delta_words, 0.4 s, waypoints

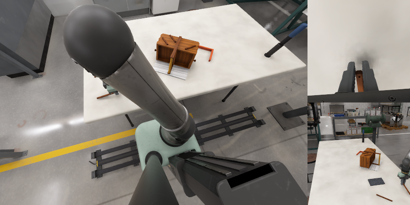R -248 599 341, -3 100 -1, 25 0 -97, 12. Base. Camera 627, 0 91 40, 100 0 0

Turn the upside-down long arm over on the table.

R right 1 down 17 tipright 2 open 10 B500500500
